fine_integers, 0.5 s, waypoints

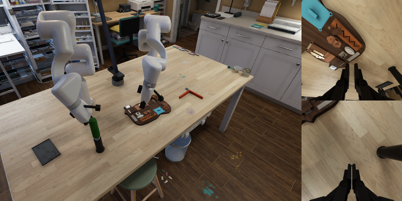R 376 -412 101, 20 34 -92, 79 -61 -5, 2. L 465 -109 127, -13 -22 -97, 65 -76 8, 11. Camera 1099 -630 826, -57 53 -63, 66 75 2
37590,-41154,10146,-25889,-12589,-4934,185,46479,-10942,12652,27862,10118,-3036,1126

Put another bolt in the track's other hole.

40730,-29510,12322,-21603,-15246,-7882,0,44966,-16816,15380,20965,15139,-8086,1127
